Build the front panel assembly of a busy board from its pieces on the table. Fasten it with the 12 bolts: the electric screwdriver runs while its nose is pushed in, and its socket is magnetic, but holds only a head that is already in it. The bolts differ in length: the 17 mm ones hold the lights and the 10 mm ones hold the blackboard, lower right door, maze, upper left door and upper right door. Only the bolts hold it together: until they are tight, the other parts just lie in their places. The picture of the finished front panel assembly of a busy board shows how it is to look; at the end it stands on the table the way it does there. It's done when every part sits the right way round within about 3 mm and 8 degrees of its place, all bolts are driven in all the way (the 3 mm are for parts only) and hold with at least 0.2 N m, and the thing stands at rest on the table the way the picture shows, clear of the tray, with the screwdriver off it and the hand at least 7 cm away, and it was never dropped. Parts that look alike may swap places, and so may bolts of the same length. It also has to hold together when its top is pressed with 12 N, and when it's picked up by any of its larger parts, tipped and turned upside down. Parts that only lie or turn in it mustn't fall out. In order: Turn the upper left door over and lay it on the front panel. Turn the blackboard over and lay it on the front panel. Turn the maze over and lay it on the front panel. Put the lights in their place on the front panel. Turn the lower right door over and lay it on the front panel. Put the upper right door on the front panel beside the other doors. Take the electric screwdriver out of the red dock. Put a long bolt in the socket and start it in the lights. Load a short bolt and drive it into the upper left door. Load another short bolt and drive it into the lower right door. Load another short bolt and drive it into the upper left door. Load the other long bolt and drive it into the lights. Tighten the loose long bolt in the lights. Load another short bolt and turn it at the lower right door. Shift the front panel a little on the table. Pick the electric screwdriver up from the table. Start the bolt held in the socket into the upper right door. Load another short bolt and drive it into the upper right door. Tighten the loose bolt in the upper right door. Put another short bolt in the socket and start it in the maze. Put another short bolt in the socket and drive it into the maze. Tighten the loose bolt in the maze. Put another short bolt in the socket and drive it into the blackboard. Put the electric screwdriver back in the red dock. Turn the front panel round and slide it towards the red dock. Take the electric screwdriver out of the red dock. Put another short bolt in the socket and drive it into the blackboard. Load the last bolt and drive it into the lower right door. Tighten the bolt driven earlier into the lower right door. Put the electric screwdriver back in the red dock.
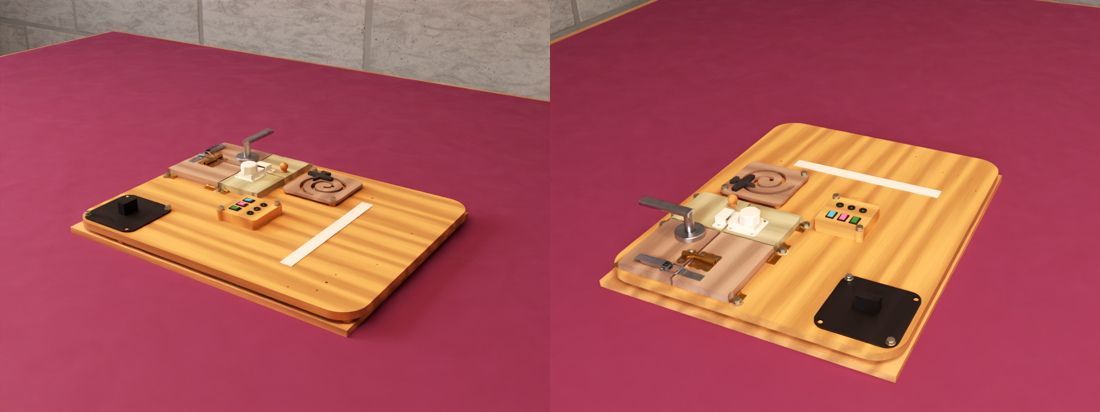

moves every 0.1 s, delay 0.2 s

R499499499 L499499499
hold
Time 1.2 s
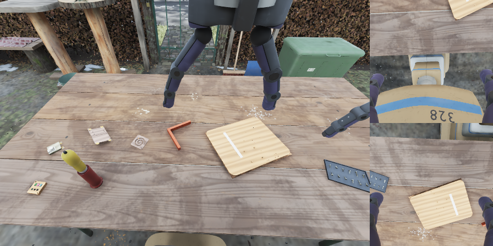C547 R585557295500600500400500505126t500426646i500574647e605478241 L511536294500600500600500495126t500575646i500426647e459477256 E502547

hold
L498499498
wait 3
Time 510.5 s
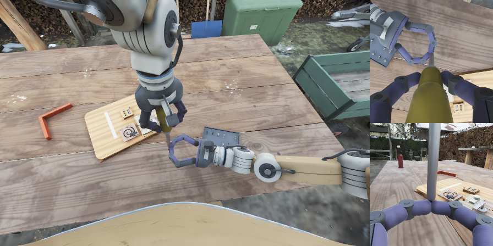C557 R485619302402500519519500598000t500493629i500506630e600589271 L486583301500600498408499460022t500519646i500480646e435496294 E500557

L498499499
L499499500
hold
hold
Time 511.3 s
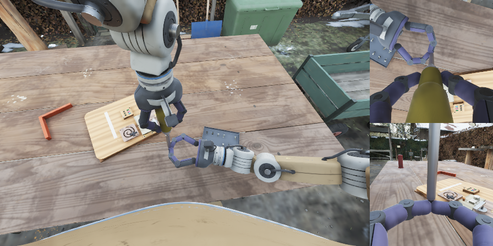C557 R485619302402500519519500598000t500493629i500506630e600589271 L486584301500600499408499460022t500519646i500480646e434497294 E500557

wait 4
L499499499
hold
hold
L499499498
L499499497
L498499497
hold
L498500500
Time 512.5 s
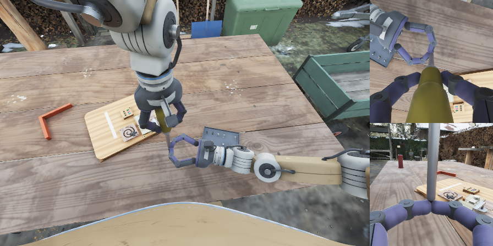C557 R485619302402500519519500598000t500493629i500506630e600589271 L486584301500600499408499460022t500519646i500480646e434497294 E500557

hold
L499499500
hold
L500499498
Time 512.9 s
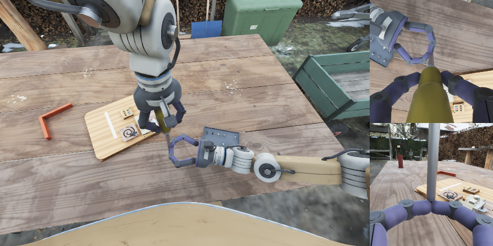C557 R485619302402500519519500598000t500493629i500506630e600589271 L485584301500600499408499460022t500519646i500480646e434497295 E500557

hold
hold
hold
hold
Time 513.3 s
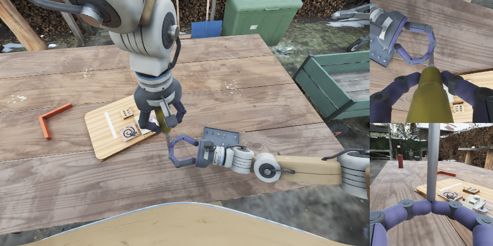C557 R485619302402500519519500598000t500493629i500506630e600589271 L485584301500600499408499460022t500519646i500480646e434497295 E500557

hold
L499499499500503500500
L499498499500510500500
L499498498500515500500
L499498498500517500500
L499498499500518500500
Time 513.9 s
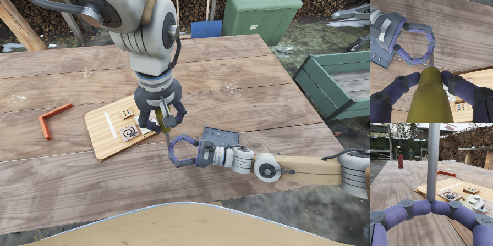C557 R485619302402500519519500598000t500493629i500506630e600589271 L485584301500600499407499464022t500519646i500480646e434497294 E500557

L499498499500518500500
L499498499500518500500
L499498499500518500500
L499498499500518500500
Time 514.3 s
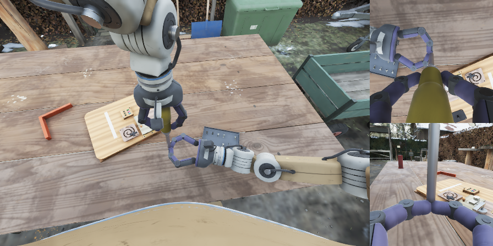C557 R485618302402500519519500598000t500493629i500506630e600589271 L485584301499600499400499492022t500519646i500480646e434496294 E500557

L499498499500517500500e501495497
L500498499500517500500
L500497499500518500500
L499497499500518500500
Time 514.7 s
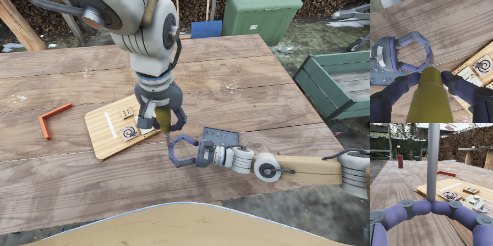C557 R485619302402500519519500598000t500493629i500506630e600589271 L485584302499600499402499519022t500519646i500480646e435495293 E500557

L499498499500517499500
L499498499500517499500
L499498499500518500500
L499498499500518500500
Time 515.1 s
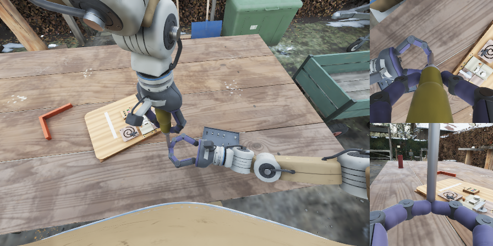C557 R485619302402500519519500598000t500493629i500506630e600589271 L486584302499600499410500544022t500519646i500480646e435493292 E500557

L499498499500518500500
L499498499500518499500
L499498499501518499500e502495496
L499498498501511500500
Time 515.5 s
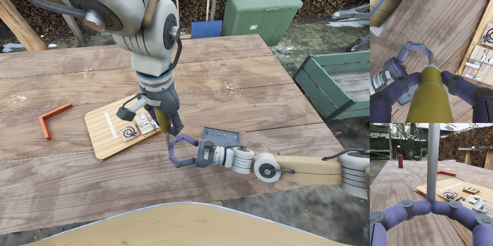C557 R485619302402500519519500598000t500493629i500506630e600589271 L485584302499600499425500567022t500519646i500480646e436493292 E500557

L500498498500498500500
L500498499500487500500
L500498499500482500500
L500498499500482499500
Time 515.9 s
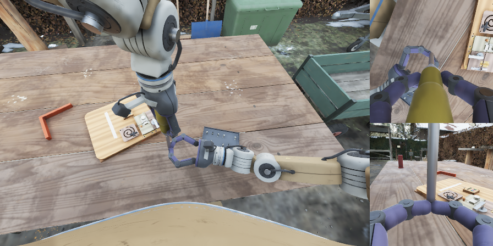C557 R485619302402500519519500598000t500493629i500506630e600589271 L486584302499600499436500577022t500519646i500480646e436491291 E500557

L499498499500482499500
L499498499500482500500
L499497499500482500500
L499497499500482499500
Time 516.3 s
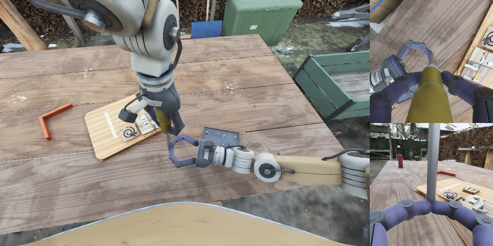C557 R485619302402500519519500598000t500493629i500506630e600589271 L486584302499600499420500560022t500519646i500480646e435493292 E500557

L499498498500483499500
L499498498500483500500
L499498498500482500500
L499498498500482500500e500501500
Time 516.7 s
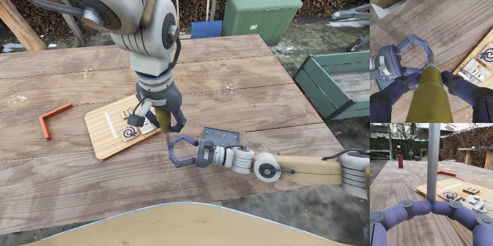C557 R485619302402500519519500598000t500493629i500506630e600589271 L485584302500600499406500533022t500519646i500480646e435494293 E500557

L499498498500482500500
L499498499500483500500
L499498499500483500500
L500498499500482500500
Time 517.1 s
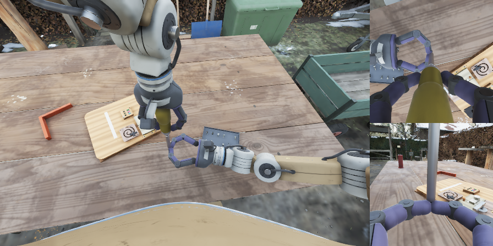C557 R485619302402500519519500598000t500493629i500506630e600589271 L485584301499600499400499507022t500519646i500480646e435495293 E500557

L500498498500482500500
L499498498500482500500
L499498499500482500500
L499498499500486500500
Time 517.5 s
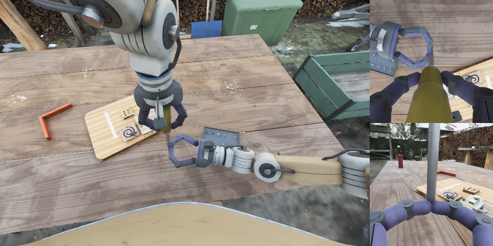C557 R485619302402500519519500598000t500493629i500506630e600589271 L485584301500600499402499480022t500519646i500480646e434496294 E500557

L499498499500492500500
L499498498
L499497498
hold
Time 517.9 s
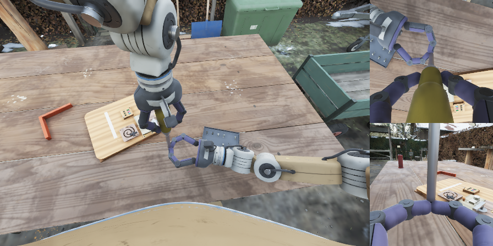C557 R485619302402500519519500598000t500493629i500506630e600589271 L485584301500600499408499461022t500519646i500480646e434497295 E500557

L499497499
L499496499
hold
hold
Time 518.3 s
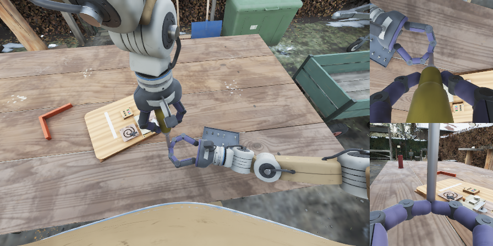C557 R485618302402500519519500598000t500493629i500506630e600589271 L485584301500600499408499460022t500519646i500480646e434497295 E500557

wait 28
Rt500502498i500497498
Rt500501500i500499500 L499498498
Rt500498500i500502500
R499498499t500496500i500505500
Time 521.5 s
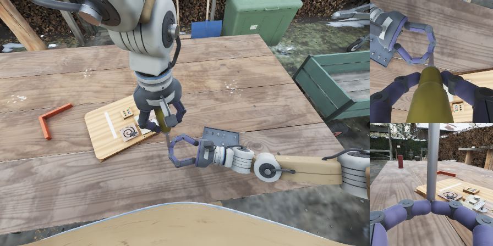C557 R485618302402500519519500598000t500492629i500506630e600589271 L485583301500600499408499460022t500519646i500480646e434497295 E500557

Rt500493500i500508500
R500498499 L499497499i500544471
R504498499500500499500t500497500 L499496500
R510499498501499498500 L498494501500502500500
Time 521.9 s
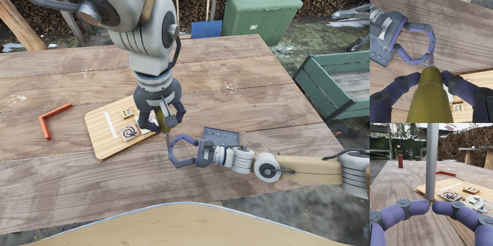C557 R485619302402501519519500598005t500488629i500510630e600589271 L485583301500600499408499460022t500519646i500480646e434497295 E500557

R516500499503497495500 L493495506500505500500
R521501501506495490500 L487499514500510500500e491497499
R521502504509492484500 L480505523501516500500
R519504507511489480500 L473509530501522500500
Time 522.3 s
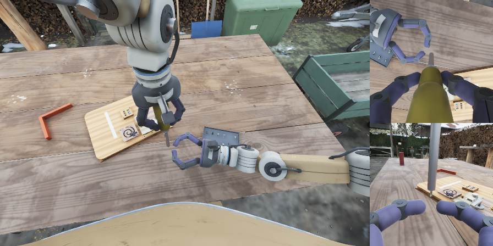C557 R489619302402504517517497599012t500485629i500514630e604586271 L484582303500600499407499464022t500519646i500480646e433496295 E500557

R517505509512488477500e507461527 L469513534500524500500
R516505509512487476500 L470514534500525500500
R517504510512487476500 L474515529501522500500
R517504509512486476500 L480517522501517500500
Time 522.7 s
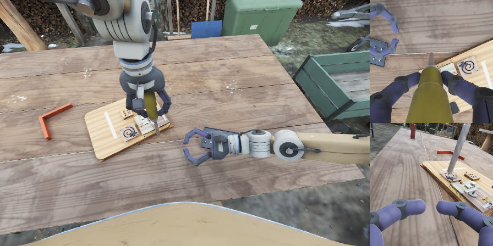C557 R498622304404529506500480598012t500485629i500514630e610572279 L474587315499600498400499492022t500519646i500480646e426498296 E500557

R516504509512486476500 L487519513501511501500
R515505509512486477500 L494520505
R515505509512485476500e476465525 L498517501501502500500
R515505509511485476500 L499511499
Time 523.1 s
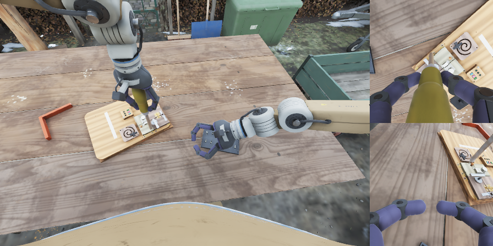C557 R506625308420559497473468591012t500485629i500514630e608558288 L466595326499600499402499518022t500519646i500480646e424502298 E500557

R514505509511485476500 L499506498
R514505508511484476500
R514505507510485476500
R514505507510485476500
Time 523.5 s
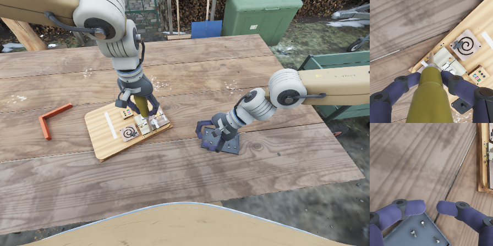C557 R514628313445584494443468576012t500485629i500514630e598544297 L465601326499600499402499520022t500519646i500480646e424506300 E500557

R513507507509485477500
R512509506508486480500e457486508
R509511504507490484500
R506512503505493489500
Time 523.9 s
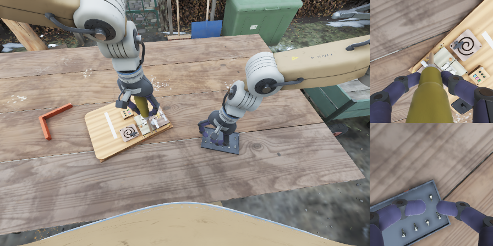C557 R521632317477597498419482556012t500485629i500514630e582535303 L465602326499600499402499520022t500519646i500480646e424506300 E500557

R504513500502496493500
R501510499
R500505499
hold
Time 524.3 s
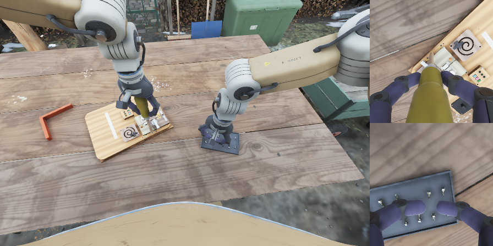C557 R525638318494600503411494545012t500485629i500514630e572535305 L465602326499600499402499520022t500519646i500480646e424507300 E500557

hold
hold
R500499499
hold
hold
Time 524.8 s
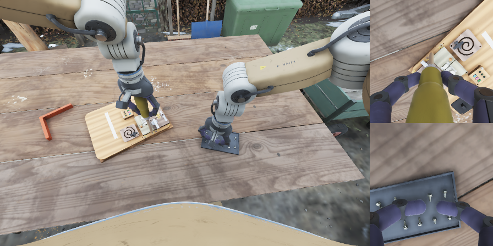C557 R525640319495600503411494545012t500485629i500514630e571536305 L465602326499600499402499520022t500519646i500480646e424507300 E500557

hold
hold
hold
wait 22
L500499500
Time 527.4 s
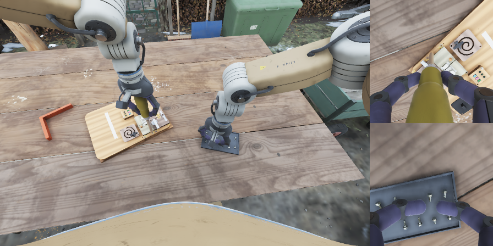C557 R525640319495600503411494545012t500485629i500514630e571536305 L465602326499600499402499520022t500519646i500480646e424507300 E500557

L500500501
L500501501
L500501501
L500501500
L500500499
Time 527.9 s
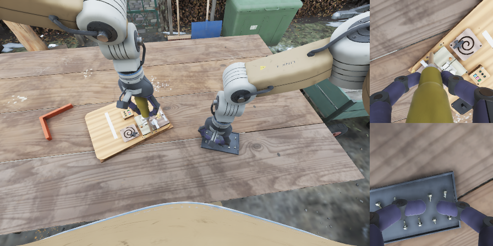C557 R525640319495600503411494545012t500485629i500514630e571536305 L465603327499600499402499520022t500519646i500480646e425507300 E500557

hold
hold
hold
hold
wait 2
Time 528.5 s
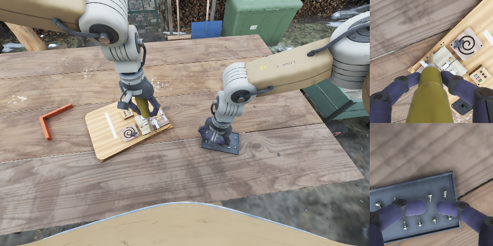C557 R525640319495600503411494545012t500485629i500514630e571536305 L465604327499600499402499520022t500519646i500480646e425508300 E500557

hold
L500499499
hold
L500499499
L501499498
L501499497
L501499498
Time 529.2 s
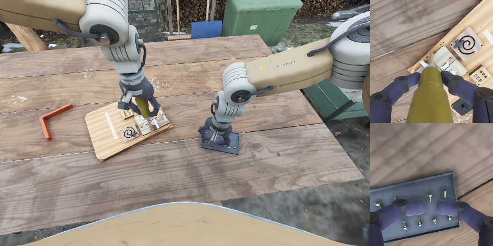C557 R525640319495600503411494545012t500485629i500514630e571536305 L465604327499600499402499520022t500519646i500480646e425508300 E500557

hold
L500499500
L500499500
L499499499
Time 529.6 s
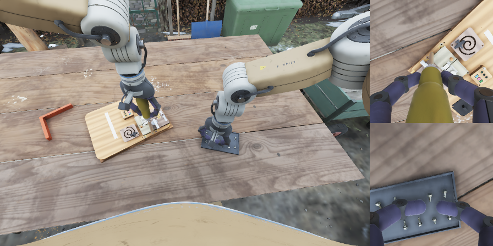C557 R525640319495600503411494545012t500485629i500514630e571536305 L466605327499600499402499520022t500519646i500480646e425509301 E500557

L499499499
L499499499
L499499498
L499499497
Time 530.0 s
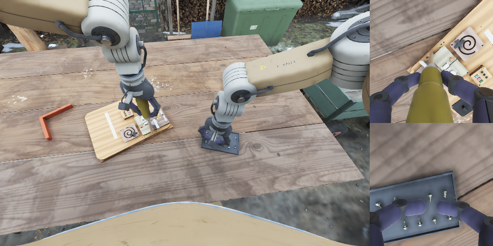C557 R525640319495600503411494545012t500485629i500514630e571536305 L465605327499600499402499520022t500519646i500480646e425509301 E500557

L500499497
L501499498
hold
L501499499
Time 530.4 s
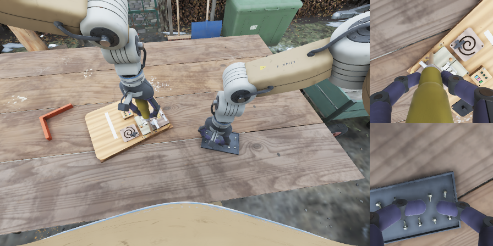C557 R525640319495600503411494545012t500485629i500514630e571537305 L465605327499600500402499520022t500519646i500480646e425509301 E500557

L501498499
hold
L500499499
L499499499
hold
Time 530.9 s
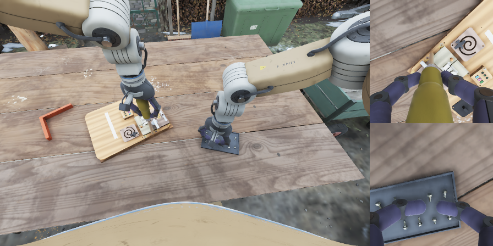C557 R525640319495600503411494545012t500485629i500514630e571536305 L466606327499600499402499520022t500519646i500480646e425509301 E500557

hold
hold
Le487542511
hold
hold
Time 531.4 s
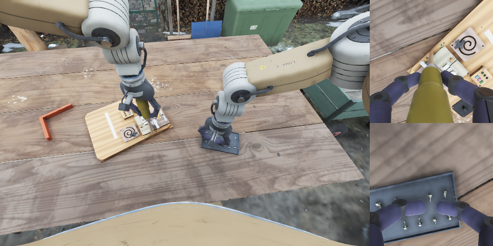C557 R525640319495600503411494545012t500485629i500514630e571537305 L465606327499600499402499520022t500519646i500480646e425509301 E500557

hold
hold
hold
hold
